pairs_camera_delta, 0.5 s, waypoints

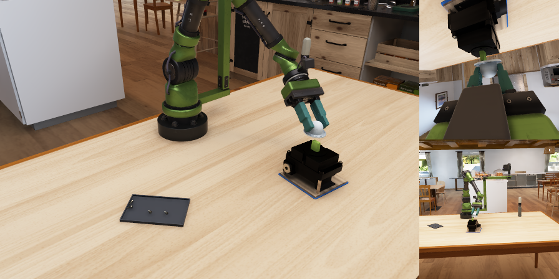R 274 -39 910, 28 89 -35, 92 -15 36, 36. Camera 553, 0 -88 -48

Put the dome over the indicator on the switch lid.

position x=-2 y=+36 z=-12 rotation rx=-2.1 ry=+4.5 rz=-1.6 grip=-3
